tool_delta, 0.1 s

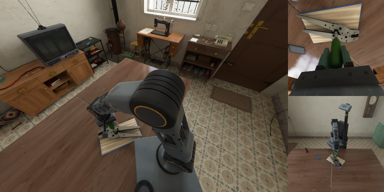R -211 565 234, 0 100 0, -89 0 -45, 31. Base. Camera 780, 0 78 62, 100 0 0

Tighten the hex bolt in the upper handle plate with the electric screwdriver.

R501500504500500500469 B500500500
